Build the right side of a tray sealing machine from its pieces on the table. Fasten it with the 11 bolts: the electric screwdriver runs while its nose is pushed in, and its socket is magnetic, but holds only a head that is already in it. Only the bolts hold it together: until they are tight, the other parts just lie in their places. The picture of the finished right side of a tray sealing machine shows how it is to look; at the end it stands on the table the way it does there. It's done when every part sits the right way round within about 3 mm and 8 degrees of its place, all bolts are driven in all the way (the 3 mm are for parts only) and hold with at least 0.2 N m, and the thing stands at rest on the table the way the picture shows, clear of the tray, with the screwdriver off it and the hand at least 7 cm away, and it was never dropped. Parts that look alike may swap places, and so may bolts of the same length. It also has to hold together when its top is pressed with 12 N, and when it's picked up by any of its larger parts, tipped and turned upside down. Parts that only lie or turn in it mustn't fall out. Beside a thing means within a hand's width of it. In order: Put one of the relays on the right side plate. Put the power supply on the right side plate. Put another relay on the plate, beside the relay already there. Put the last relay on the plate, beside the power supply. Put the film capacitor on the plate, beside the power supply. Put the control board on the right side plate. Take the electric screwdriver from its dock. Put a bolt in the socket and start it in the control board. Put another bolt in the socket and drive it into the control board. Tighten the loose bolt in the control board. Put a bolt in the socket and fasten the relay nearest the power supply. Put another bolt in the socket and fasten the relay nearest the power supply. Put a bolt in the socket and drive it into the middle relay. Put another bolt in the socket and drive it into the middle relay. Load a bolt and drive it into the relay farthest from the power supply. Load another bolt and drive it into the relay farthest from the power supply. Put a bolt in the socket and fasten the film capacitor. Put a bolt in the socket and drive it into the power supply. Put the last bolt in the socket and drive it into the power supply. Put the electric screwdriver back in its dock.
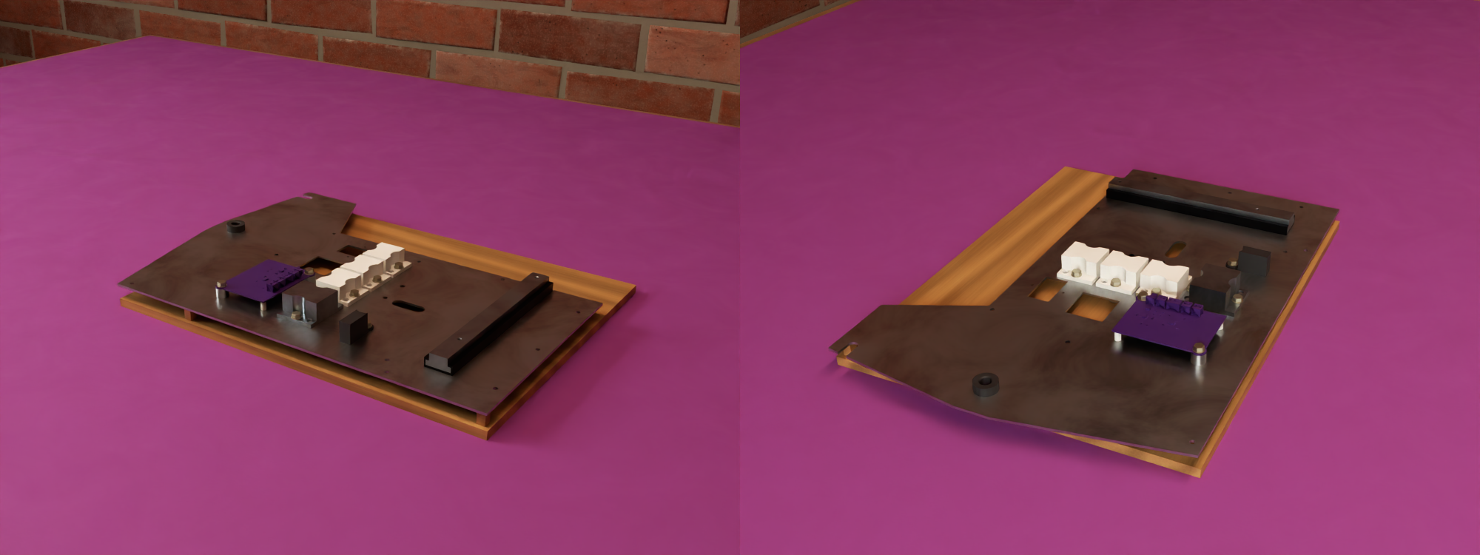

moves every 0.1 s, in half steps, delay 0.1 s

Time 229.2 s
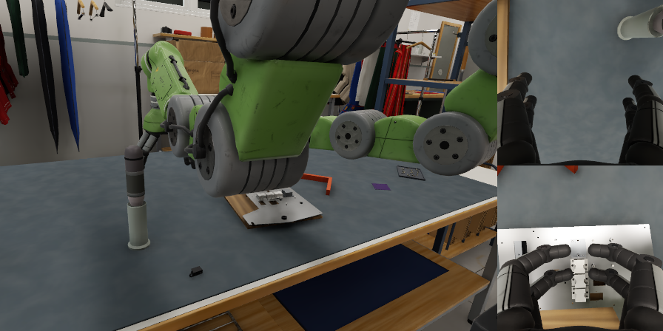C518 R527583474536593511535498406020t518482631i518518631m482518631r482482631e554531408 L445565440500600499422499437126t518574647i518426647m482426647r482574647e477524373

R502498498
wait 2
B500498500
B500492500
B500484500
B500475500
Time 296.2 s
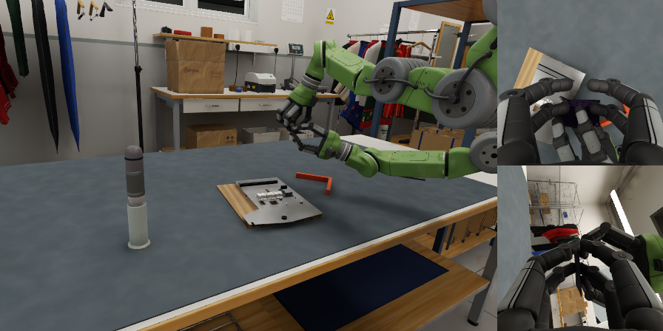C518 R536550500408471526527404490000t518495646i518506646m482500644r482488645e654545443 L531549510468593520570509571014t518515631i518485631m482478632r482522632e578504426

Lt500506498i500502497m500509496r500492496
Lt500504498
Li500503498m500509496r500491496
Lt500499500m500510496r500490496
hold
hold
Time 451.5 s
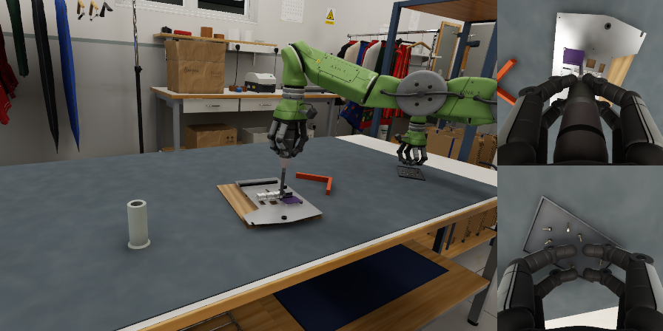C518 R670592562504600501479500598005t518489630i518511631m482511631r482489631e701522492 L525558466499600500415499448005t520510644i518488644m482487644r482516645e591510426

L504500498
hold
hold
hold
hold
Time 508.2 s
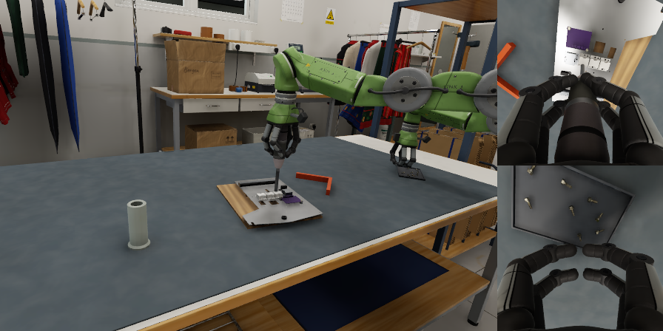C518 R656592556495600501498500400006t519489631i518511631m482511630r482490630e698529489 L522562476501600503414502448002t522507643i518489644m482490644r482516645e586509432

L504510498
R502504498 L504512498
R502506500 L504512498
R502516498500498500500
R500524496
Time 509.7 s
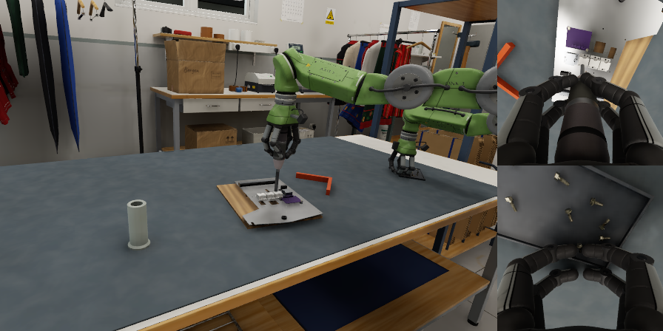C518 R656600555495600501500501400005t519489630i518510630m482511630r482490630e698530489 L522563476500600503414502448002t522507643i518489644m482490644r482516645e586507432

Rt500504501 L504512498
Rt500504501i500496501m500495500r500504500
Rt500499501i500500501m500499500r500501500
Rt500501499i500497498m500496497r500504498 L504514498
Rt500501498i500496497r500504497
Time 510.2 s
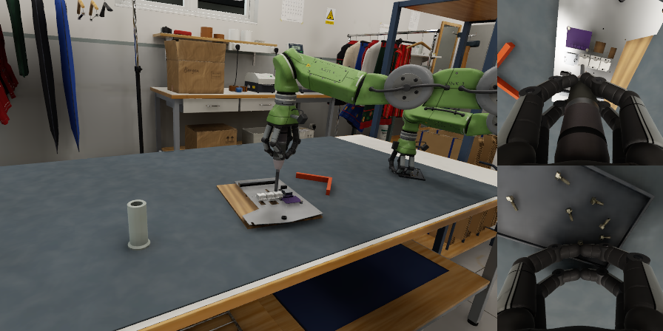C518 R656600556495600501500501400000t519494630i518508630m482507631r482493631e698530489 L522563476500600503414502448002t522507643i518489644m482490644r482516645e586507432

Rt500503499i500495498m500495497r500505497
Rt500503499i500495498m500495497r500505497
Rt500504499i500494498m500494497r500506497
Rt500504498i500493497m500493497r500507497
Ri500492496m500492496r500507496
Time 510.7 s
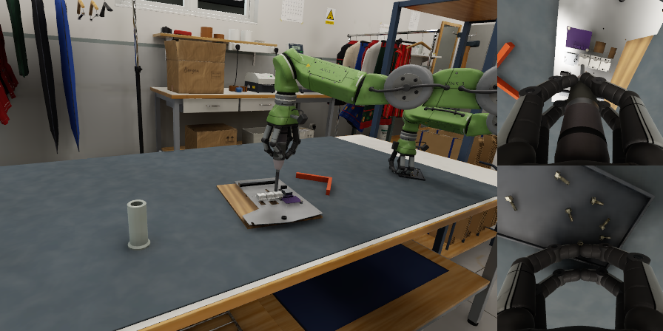C518 R656600556495600501500501400000t519494630i518507630m482506630r482494630e698530489 L522563476500600503414502448002t522507643i518489644m482490644r482516645e586507432

Rt500505497m500492495r500508495
R502502496i500491495m500491494r500509494
R502498496t500506496i500490494m500490494r500510494
R502490498t500507496i500489494
R500482500m500489493r500511493
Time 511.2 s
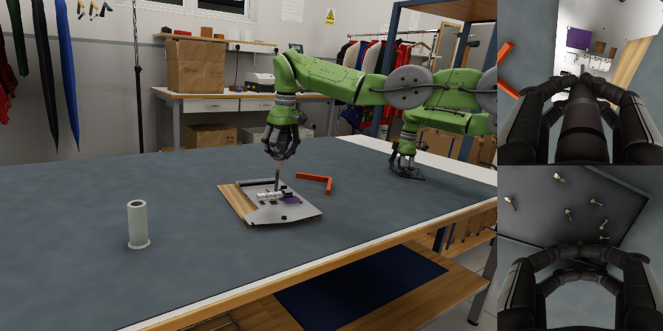C518 R656600555495600501501501400000t519494630i518507630m482506630r482494630e698530489 L522563476500600503415502448002t522507642i518489644m482491644r482516645e586507432

R500478500t500507495i500488492m500488492r500512492
R500476498t500508495i500487492m500487492r500513492 L504514496
R500480498
R500488500
R500494500i500487491
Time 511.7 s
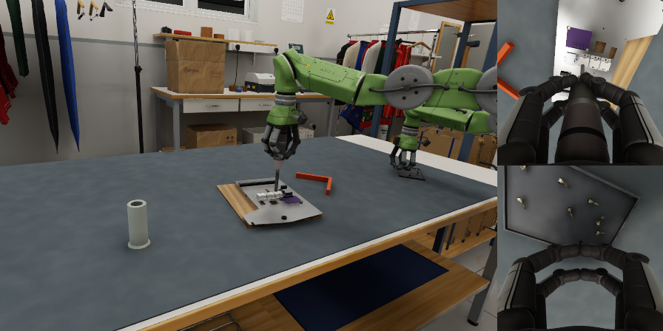C518 R657595555495600501501501400000t519494630i518507630m482506630r482494630e699529488 L522563476500600503414502448002t522507642i518489644m482491644r482516645e586508432

hold
hold
hold
hold
L504512496
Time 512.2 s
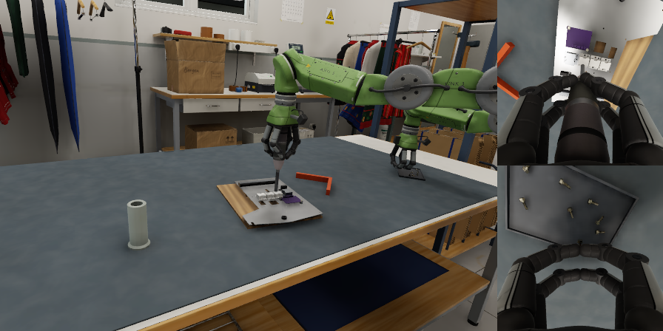C518 R657594555495600501500501400000t519494630i518507630m482506630r482494630e699529489 L522563476500600503414502448002t522507642i518489644m482491644r482516645e586508432

L504504498
L504496498
L504480498
L504466498
L504460498
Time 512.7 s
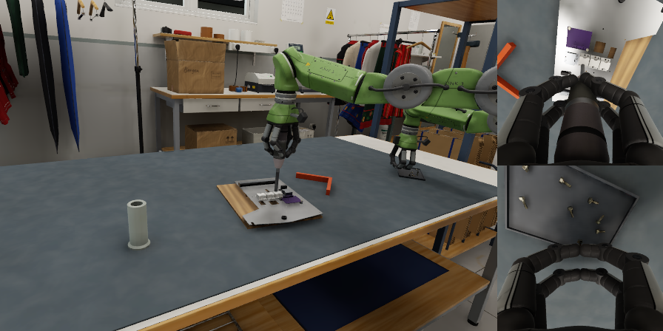C518 R656595555495600501500501400000t519494630i518507630m482506630r482494630e699529489 L522562476501600503414502448002t522507642i518489644m482491644r482516645e586507431

L506468498
L506482498
hold
hold
hold
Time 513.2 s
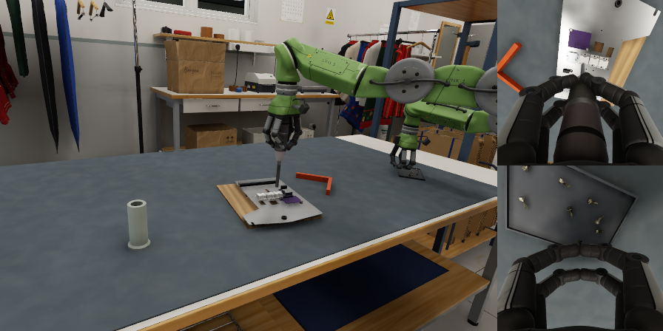C518 R656594555495600501500501400000t519494630i518507630m482506630r482494630e699529488 L522556476501600503414502448002t522507642i518489644m482490644r482516645e586504432

hold
hold
hold
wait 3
R498494496498508502500 L508492502502500500500
R492488492496518506500 L514486505504500498500
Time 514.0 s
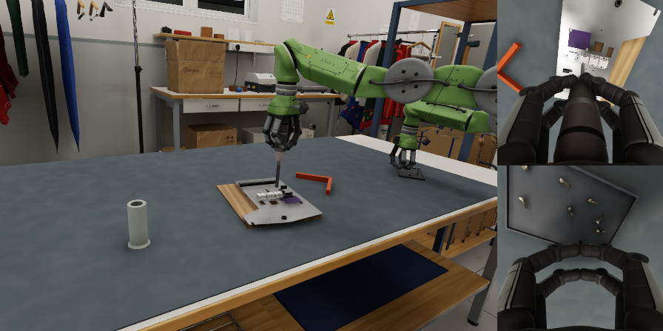C518 R656595555495600501500501400000t519494630i518507630m482506630r482494630e699529488 L522556476501600503414502448002t522507642i518489644m482490644r482516645e586504432

R483476483492534508500 L529476511506500492500
R473464475487552513500 L543468518509498488500
R465460468481568515500 L553464524513498485500
R460460464475580515500 L561464527515500483500
R460470462471582513500 L565470529515500479500
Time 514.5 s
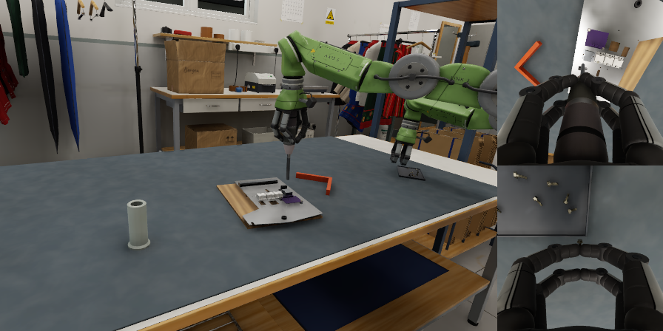C518 R649588550485599495462490408000t519494630i518507630m482506630r482494630e699526487 L530551481509599511416513448001t522507642i518489644m482490644r482516645e589501431

R458480462466582511500 L565478529515500477500
R456490462462582510500 L567486529515500477500
R458494462460582508500 L573496527515500477500
R460496462458580506500 L575498527515500475500
R462496462454576504500 L575496527513500475500
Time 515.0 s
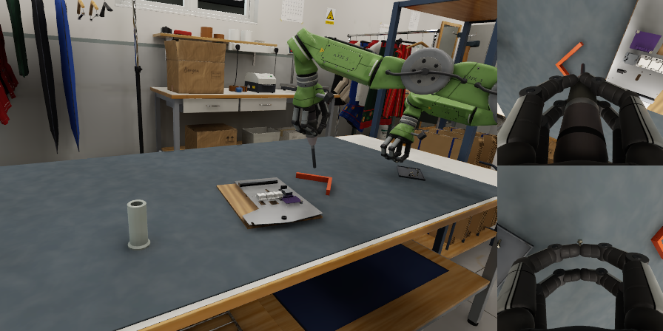C518 R637583540467593483413463468000t519494630i518507630m482506630r482494630e699523485 L548547489527593524420536451001t522507642i518489644m482491644r482516645e594499429

R460500462452574502500 L575498527513500475500e516518499
R462508462450574498500 L573502527513502475500
R462520462446572496500 L571514525513502473500
R462530464446570496500 L569526523513502473500
R463534468448562494500i501487491 L567538521511502475500
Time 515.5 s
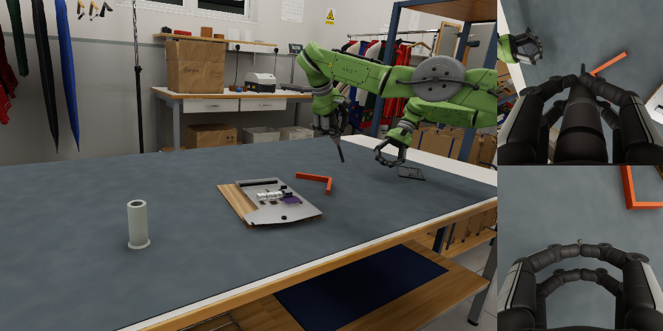C518 R625584529451582471418469549000t519494630i518507630m482506630r482494630e699522484 L568548498547581535431558458001t522507642i518489644m482491644r482516645e600503427

R465532468454552494500i501487491 L561540519509502478500
R469520471466538496500i501487491 L547532514507502484500
R475508475478524497500i501487491 L530518507506500490500
R475494479490512500500i501487491 L516506501
R477488483i501487491
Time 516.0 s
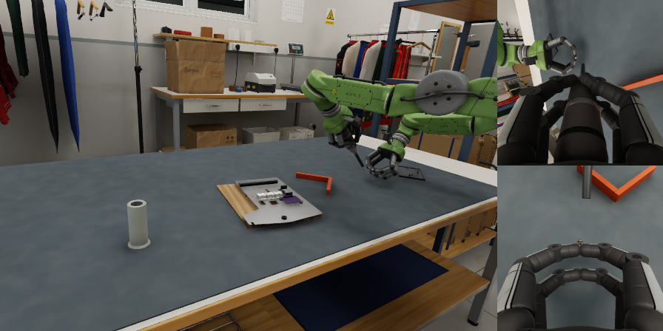C518 R615591521442573464447499585000t519494630i518507630m482506630r482494630e696522484 L582557503560569540441572464001t522507642i518489644m482491644r482516645e604509427

R477486485500500500500i501487491
R479488485i501487491
R485492489i501487491
R494494492i501487491
R498494496i501487491
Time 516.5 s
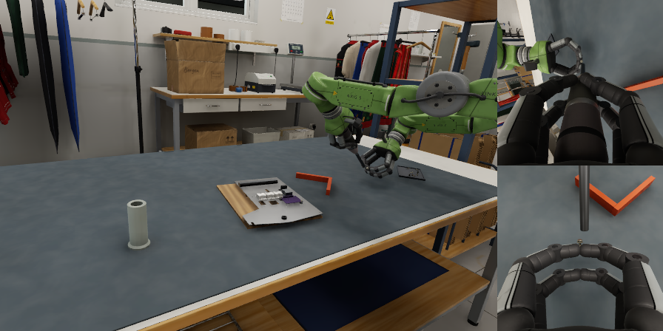C518 R609589517441572464448500586000t519494630i518507630m482506630r482494630e694521482 L583557503560569541442573464001t522507642i518489644m482491644r482516645e604510426

Ri501487491
Ri501487491
Ri501487491
Ri501487491
Rt499509494i501484489m500485490r500515490
Rt499511492i501483487m500483488r500517488
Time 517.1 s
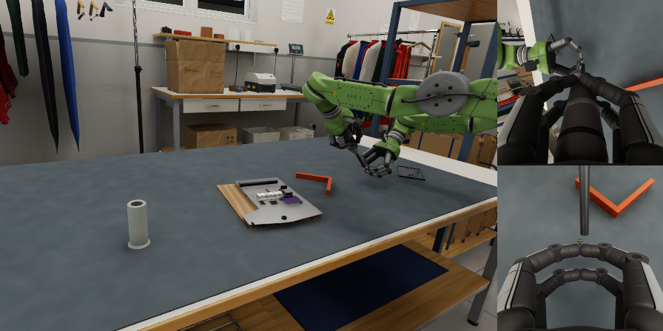C518 R609588517441572464448500586000t519494630i518507630m482506630r482494630e694521482 L583557503560569541442573464001t522507642i518489644m482491644r482516645e604510426

Ri501482487
hold
hold
hold
Rt501511492
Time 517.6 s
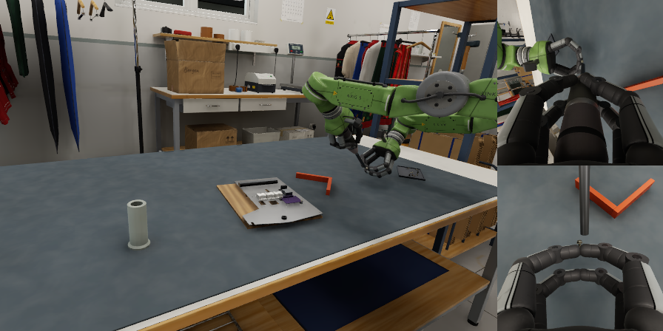C518 R609588517441572464448500586000t518494630i518507630m482505630r482495629e694521482 L583557503560569541442573464001t522507642i518489644m482491644r482516645e604510426

hold
hold
hold
hold
hold
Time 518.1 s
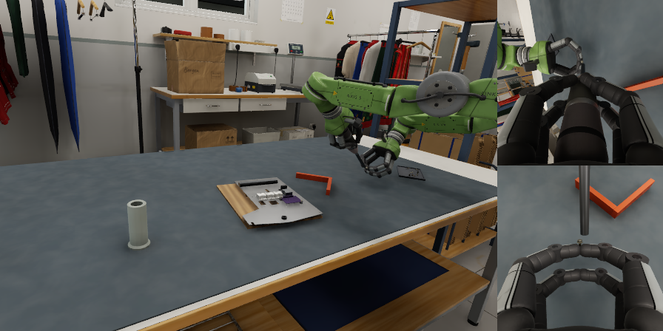C518 R609588517441572464448500586000t519494630i518507630m482505630r482495629e694521482 L583557503560569541442573464001t522507642i518489644m482491644r482516645e604510426

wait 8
R500498502
R496498504
R494498502i501482486
R492494500
R494492498
R500494496
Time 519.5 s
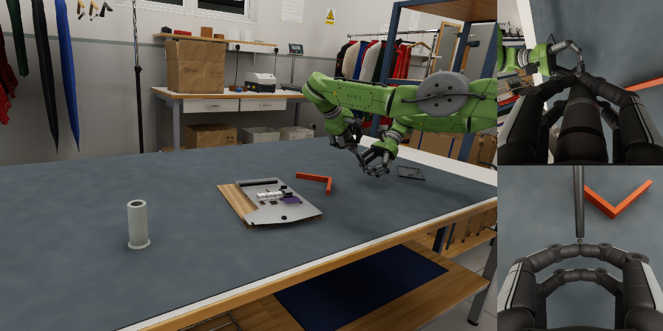C518 R607588518441572464448500586000t519494630i518507630m482505630r482495629e692521483 L583557503560569540442573464001t522507642i518489644m482491644r482516645e604510426

R502496496
L504496498
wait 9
Ri501482486
R500496498i501482486
R498494496i501482486
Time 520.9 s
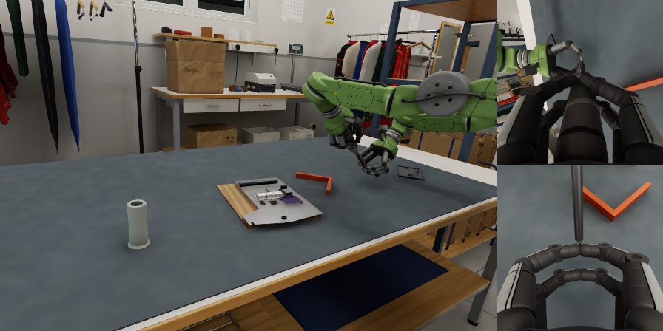C518 R607587517441572464448500586000t519494630i518507630m482505630r482495629e692521483 L583557503560569541442573464001t522507642i518489644m482491644r482516645e604510426

R496492494i501482486
R496490494i501482486
R496490496i501482486
Rt500511493i501482486
R496492496i501482486
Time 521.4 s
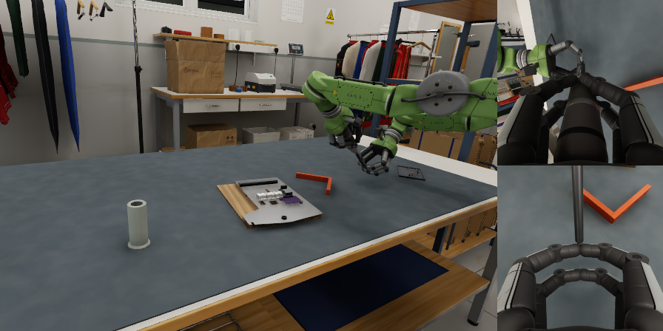C518 R606586517441572464448500586000t519494630i518507630m482505630r482495629e692520483 L582557503560569540442573464001t522507642i518489644m482491644r482516645e604509426

R496490496
R496490496
R496490496
hold
R496490496i501482486
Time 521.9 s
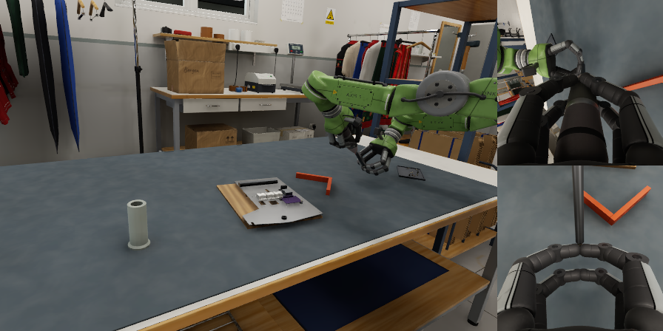C518 R605586517441572464448500586000t519495630i518505629m482505630r482495629e692520483 L582557503560569541442573464001t522507642i518489644m482491644r482516645e604509426

Rt500511492i500483489m500482488r500517488
Ri500484489 L508502500
Ri500483489r500518488
R498494498t500510493i500484490m500483489r500517489
hold
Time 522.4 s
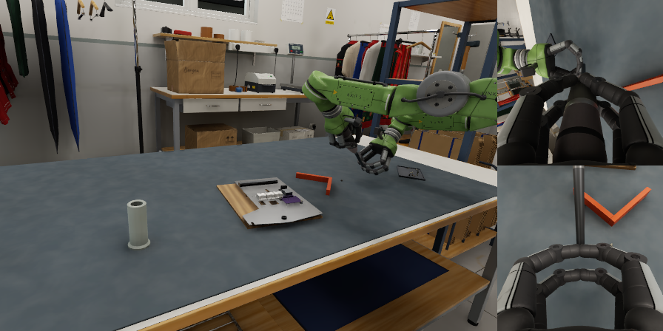C518 R605585516441572464448500586000t519495629i518505629m482505630r482495629e692520482 L582557503560569541441572464001t522507642i518489644m482491644r482516645e604509426

hold
Ri500485490m500484489r500516489
R498494498t500509494i500487492m500486491r500514491
R500496500t500506496i500490494m500489494r500511494
R502498502t500505497i500492496m500491495r500510495
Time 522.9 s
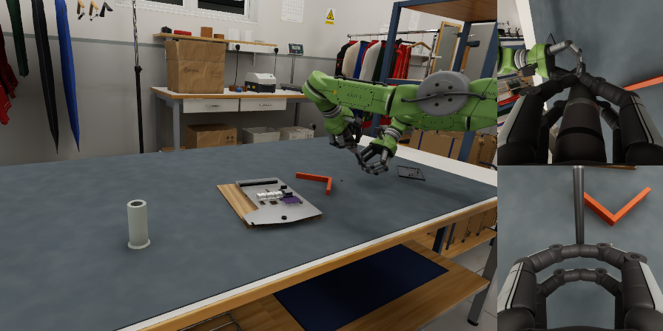C518 R605586516441572464448500586000t519495630i518505629m482505630r482495630e692520482 L582557503560569541441572464001t522507642i518489644m482491644r482516645e604509426

R506502502t500504498i500494497m500492496r500508496
R508504502m500493496r500507496 L506500500
R510508502i500495497
R512510503t500503498m500494497r500506497
R514512503i500496498
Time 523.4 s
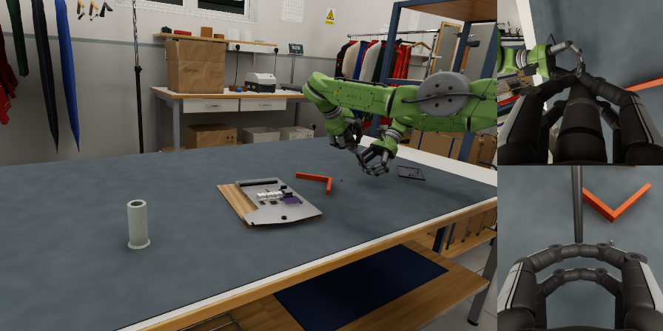C518 R607587517441572464448500586000t519495630i518505630m482505631r482494630e692521483 L583558503560569540442573464001t522507642i518489644m482491644r482516645e604510426

R514510501m500495497r500505497
R514508497
Rt500503498r500505497
Ri500497498
R502498498
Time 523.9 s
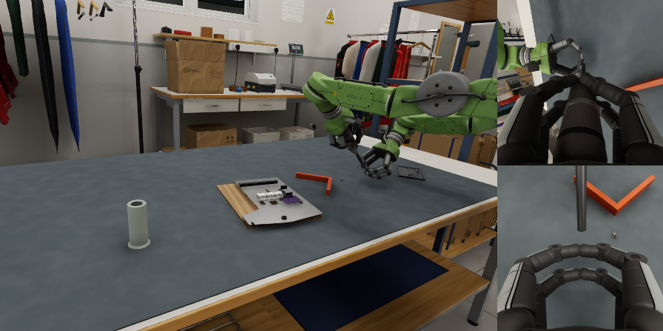C518 R609590518441572464448500586000t519494631i518505630m482506631r482494631e694522483 L583557503560569540442573464001t522507642i518489644m482491644r482516645e604510426

hold
hold
hold
hold
hold
Rm500495497
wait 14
B500505500
B500517500
B500531500
B499539500
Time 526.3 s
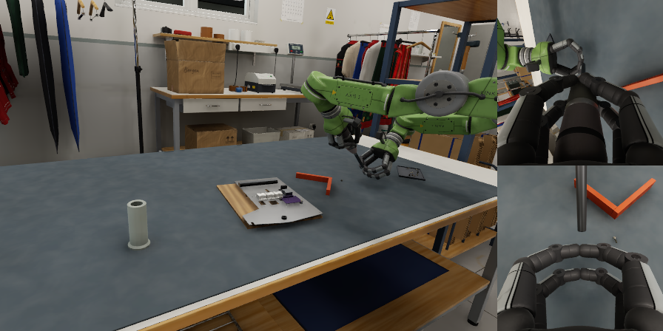C518 R606589516440572464448500586000t519494631i518505630m482506631r482494631e691522481 L580557501560569540441572463001t522506642i518489644m482491644r482516645e601510425

B499539500
B500531501
B500517500
hold
hold
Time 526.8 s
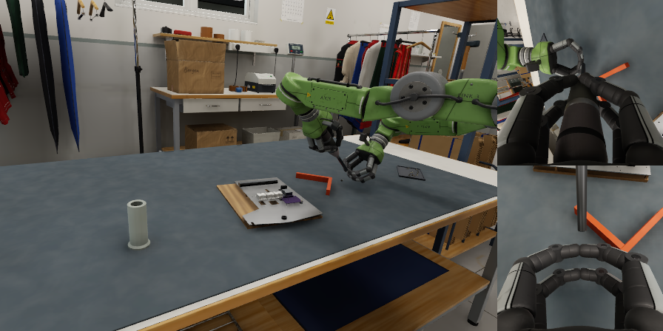C518 R590590506442573464448500586000t519494631i518505630m482506631r482494631e676522472 L564558491561568541442573464001t522506642i518489644m482491644r482516645e587510416

hold
hold
hold
hold
hold
